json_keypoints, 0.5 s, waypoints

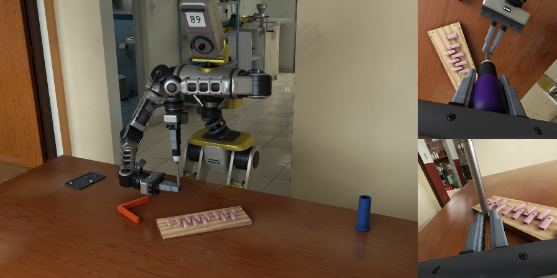R 451 61 89, -9 99 -5, 100 9 0, 9. L 452 67 261, -1 1 -100, -97 -26 0, 34. Base. Camera 1817 891 829, -84 -43 -33, -45 89 -2
{"right": {"points": [461.2, -58.4, 94.5, 436.3, 59.7, 88.6, 465.0, 62.2, 88.5]}, "left": {"points": [452.5, 66.7, 380.8, 425.7, 60.3, 260.9, 478.1, 74.3, 260.7]}, "base": [0.0, 0.0, 0.000]}

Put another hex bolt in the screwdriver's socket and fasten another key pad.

{"right": {"points": [461.7, -115.9, 106.5, 436.3, 0.8, 87.4, 465.4, 3.8, 89.9]}, "left": {"points": [455.3, 82.5, 384.0, 433.5, 77.4, 264.1, 476.0, 88.7, 263.9]}, "base": [-0.2, 0.0, 0.000]}
